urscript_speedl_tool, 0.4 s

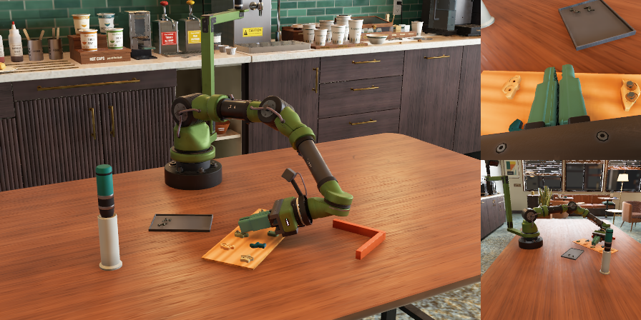R 9 568 1312, -93 31 17, 18 0 98, 6. Camera 605, 0 30 95, 100 0 0

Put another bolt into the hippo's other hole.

speedl(in_tool([-0.009, 0.000, 0.003, 0.00, 0.00, 0.00]), a=5)
rq_move(254)
